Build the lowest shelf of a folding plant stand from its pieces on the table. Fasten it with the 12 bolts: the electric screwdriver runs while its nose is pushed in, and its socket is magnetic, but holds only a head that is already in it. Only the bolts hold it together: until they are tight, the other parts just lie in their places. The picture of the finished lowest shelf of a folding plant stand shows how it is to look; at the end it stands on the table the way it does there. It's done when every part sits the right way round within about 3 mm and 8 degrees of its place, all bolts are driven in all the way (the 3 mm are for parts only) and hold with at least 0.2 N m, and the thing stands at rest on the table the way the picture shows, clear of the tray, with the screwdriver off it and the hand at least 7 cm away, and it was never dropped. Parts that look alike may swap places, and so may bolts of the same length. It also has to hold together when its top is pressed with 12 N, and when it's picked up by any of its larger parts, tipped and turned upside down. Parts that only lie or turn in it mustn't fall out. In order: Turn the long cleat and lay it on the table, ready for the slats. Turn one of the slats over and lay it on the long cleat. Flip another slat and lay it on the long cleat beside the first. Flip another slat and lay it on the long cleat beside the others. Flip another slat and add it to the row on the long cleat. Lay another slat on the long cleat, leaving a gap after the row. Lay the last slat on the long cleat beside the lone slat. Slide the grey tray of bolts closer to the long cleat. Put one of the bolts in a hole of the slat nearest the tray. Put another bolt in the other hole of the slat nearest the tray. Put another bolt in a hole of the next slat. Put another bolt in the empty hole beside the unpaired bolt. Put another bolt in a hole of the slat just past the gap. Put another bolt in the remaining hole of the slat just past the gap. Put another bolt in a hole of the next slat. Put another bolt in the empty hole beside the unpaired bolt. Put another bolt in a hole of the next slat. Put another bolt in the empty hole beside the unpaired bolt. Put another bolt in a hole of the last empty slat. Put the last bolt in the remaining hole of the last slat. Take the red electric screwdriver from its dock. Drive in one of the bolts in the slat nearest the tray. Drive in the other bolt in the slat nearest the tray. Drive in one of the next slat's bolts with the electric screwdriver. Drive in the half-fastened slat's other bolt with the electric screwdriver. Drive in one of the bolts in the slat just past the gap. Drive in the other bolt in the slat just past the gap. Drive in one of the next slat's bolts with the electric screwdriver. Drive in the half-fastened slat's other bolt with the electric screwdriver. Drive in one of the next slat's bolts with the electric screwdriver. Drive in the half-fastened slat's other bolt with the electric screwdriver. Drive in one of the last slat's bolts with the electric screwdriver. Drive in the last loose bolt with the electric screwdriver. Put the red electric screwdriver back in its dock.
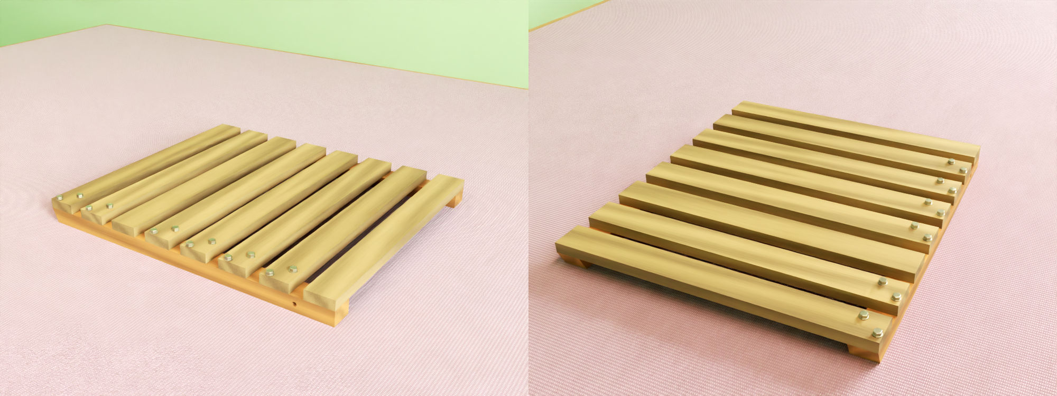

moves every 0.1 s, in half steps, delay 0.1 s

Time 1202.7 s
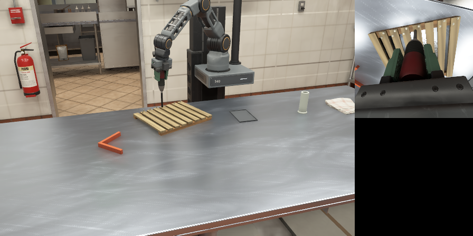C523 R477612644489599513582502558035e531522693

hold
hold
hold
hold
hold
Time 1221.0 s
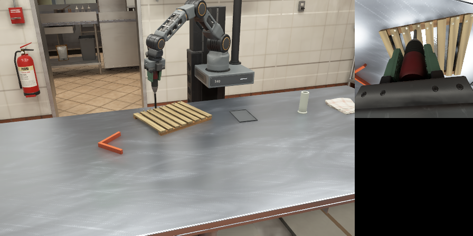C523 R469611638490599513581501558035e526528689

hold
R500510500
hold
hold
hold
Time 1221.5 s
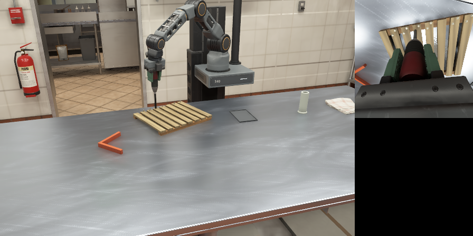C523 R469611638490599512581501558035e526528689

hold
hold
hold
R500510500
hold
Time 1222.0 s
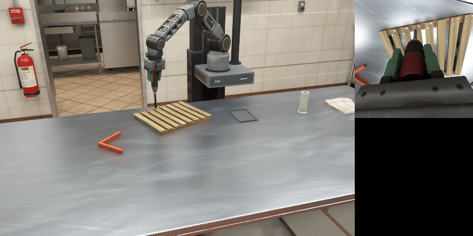C523 R469611638490599512581501558035e526528689

hold
hold
hold
hold
R498510501
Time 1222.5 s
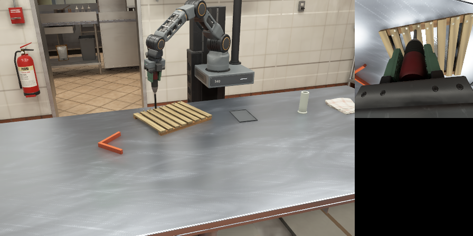C523 R469611638490599512581501558035e526528689

hold
hold
hold
hold
R500508500
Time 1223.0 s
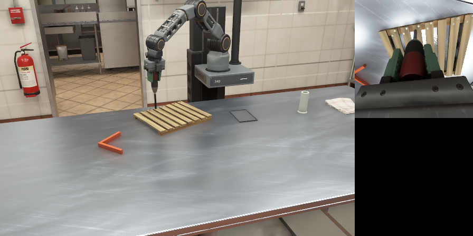C523 R468612638490599512581501558035e525528689

hold
R502510499
hold
hold
hold
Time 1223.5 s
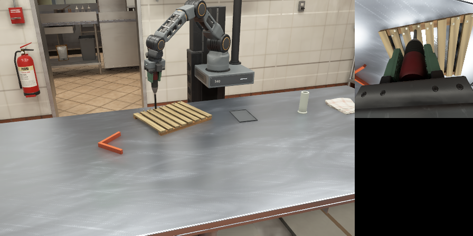C523 R469612638490599513581501558035e525528689

hold
hold
R500510500
hold
R501510502
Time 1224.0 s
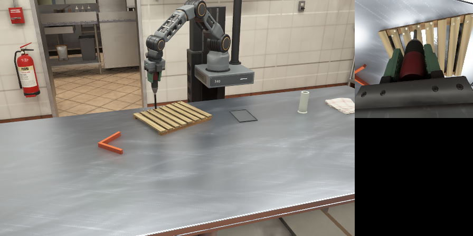C523 R469612638490599513581501558035e525528689

hold
hold
hold
hold
hold
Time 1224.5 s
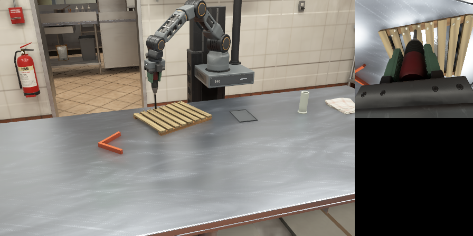C523 R469612638489599512581501559035e525528689

hold
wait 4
R501508502500500500500
R504504505498500501500
R507500510496500505500
R515502516491500512500
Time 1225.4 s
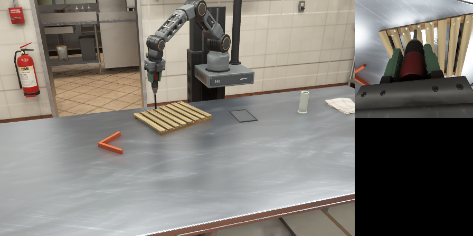C523 R469612638489599512581502558035e526528690

R523504520489500519500
R529504521487502520500
R529506521487502520500
R527508519487500520500
R527510519487500520500
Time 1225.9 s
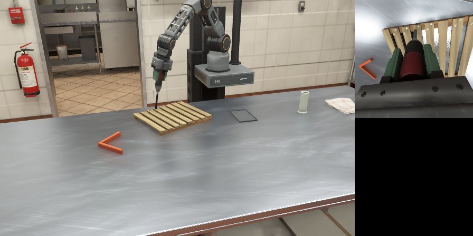C523 R474612642475597501580520556035e534518697

R525508519488500517500
R522506516490500513500
R520502513493500508500
R517498509496500505500
R509496506496500505500
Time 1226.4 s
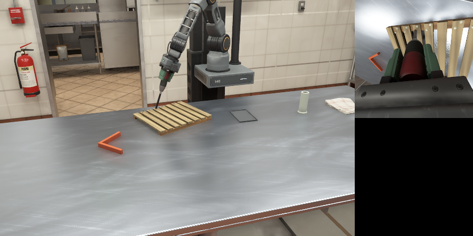C523 R481614647459591490575540553035e541512702

R504490502
R496480498502500496500
R484472492507500490500
R468470484514500479500
R458474482522500470500
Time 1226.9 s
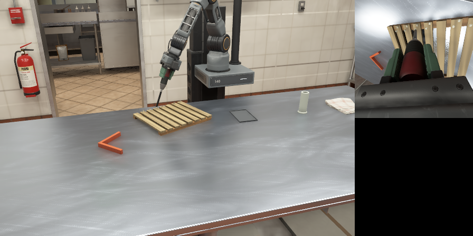C523 R481610647460591491576538553035e542512704

R455480481524500466500
R459490486521500469500
R467496490516500475500
R477498493511500484500
R489498496505500494500
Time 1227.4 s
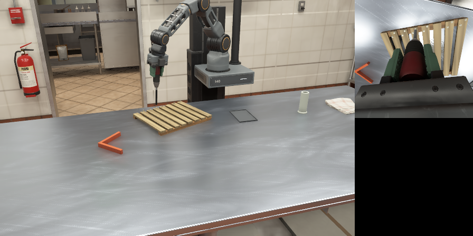C523 R470607643487599510582505558035e529522695

hold
hold
hold
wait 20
R500500500
R499504498
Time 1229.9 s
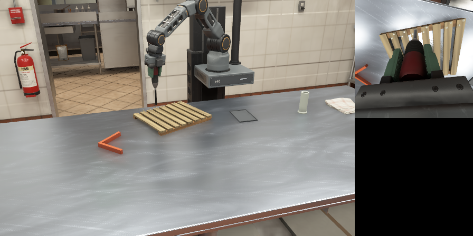C523 R469607643489599512582501558035e528524693

R499506498
R500508500
R500510500
R500510500
R500508500
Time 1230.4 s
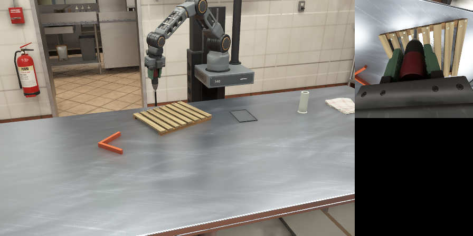C523 R469609643489599512582501558035e527525693

R500510500
R500514500
R500514500
R500514500
hold
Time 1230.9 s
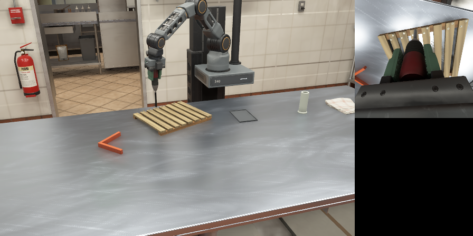C523 R469611642490599512582501558035e526525692

hold
hold
hold
hold
hold
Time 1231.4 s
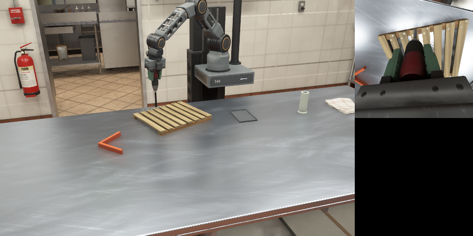C523 R469611642490599512582501558035e526525692

R500508500
hold
hold
R500508500
hold
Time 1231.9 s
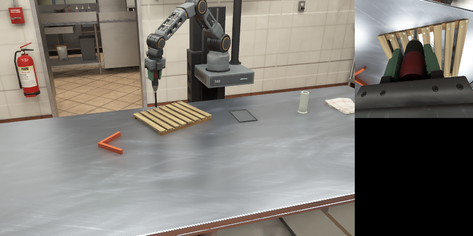C523 R469611642490599512582501558035e526525692

R501510502
hold
hold
R500508500
hold
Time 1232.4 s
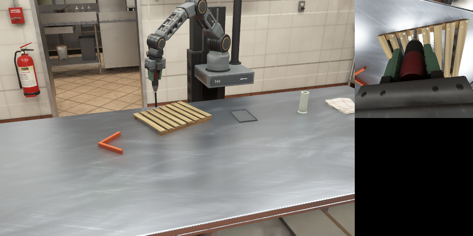C523 R469611643489599512582502558035e526525692

hold
R500508500
R500510500
hold
hold
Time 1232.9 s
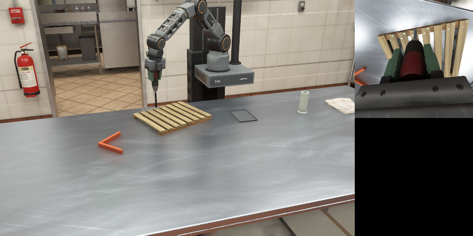C523 R469612643489599512582501558035e526526692

hold
R500510500
hold
hold
hold
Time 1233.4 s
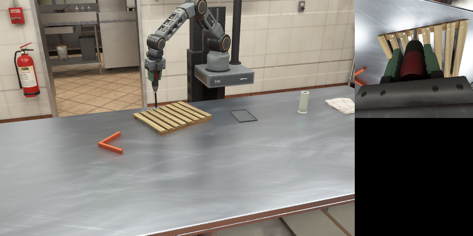C523 R469612643490599512582501558035e526526692

hold
hold
hold
hold
hold
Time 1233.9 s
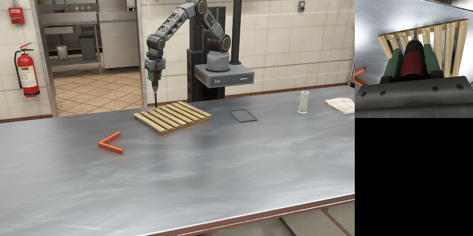C523 R469612642490599512582501558035e526526692

R500510500
hold
hold
hold
R500510500
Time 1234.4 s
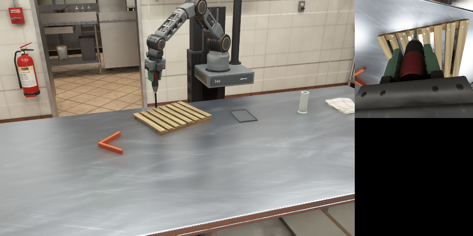C523 R469612642490599513582501558035e526526692

hold
hold
hold
hold
hold
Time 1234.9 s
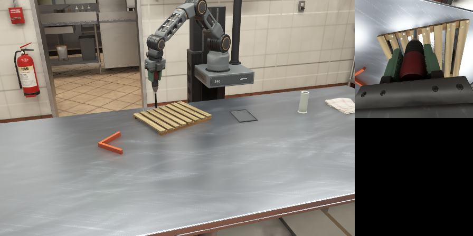C523 R469612642490599512582501558035e526526692

hold
hold
hold
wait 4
R501508502498500501500
R504502502497500502500
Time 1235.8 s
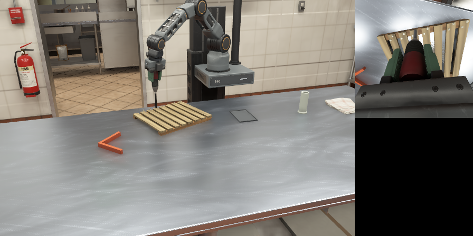C523 R469612642490599512582501558035e526526692

R508498507495500506500
R517500512493500513500
R525504519487500520500
R529504521486500521500
R527504519487500520500
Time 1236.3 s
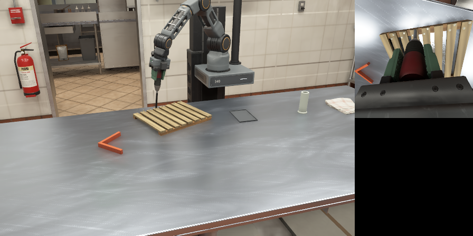C523 R473612646478597504580516557035e531520696

R527506519487500520500
R527506519486500518500
R525504519488500517500
R524502515488500514500
R519500511490500510500
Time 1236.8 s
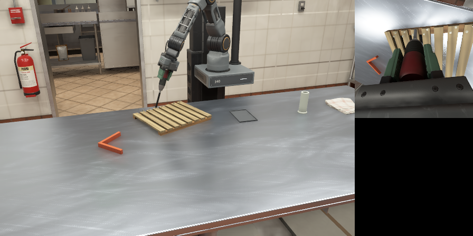C523 R480614651461592493576537554035e540512703

R514498509493498508500
R510498507
R507492502
R494480495504500495500
R479472486507500490500
